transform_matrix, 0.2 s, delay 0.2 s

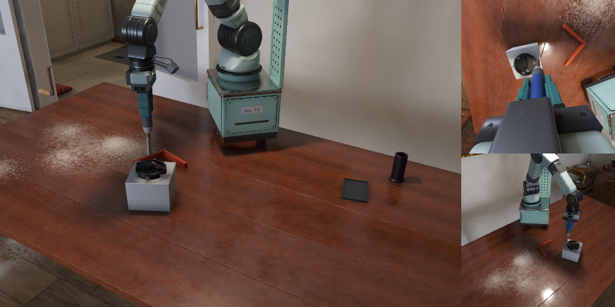R 351 268 271, 0 0 -100, -30 -95 0, 29. Camera 419 1519 820, -21 -85 -49, -97 24 1
matrix: 0.953 -0.303 -0.003 0.351 -0.303 -0.953 0.000 0.268 -0.003 0.001 -1.000 0.271; gripper: 0.029

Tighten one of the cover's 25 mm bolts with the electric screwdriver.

matrix: 0.953 -0.302 -0.001 0.343 -0.302 -0.953 0.001 0.271 -0.001 -0.001 -1.000 0.267; gripper: 0.000
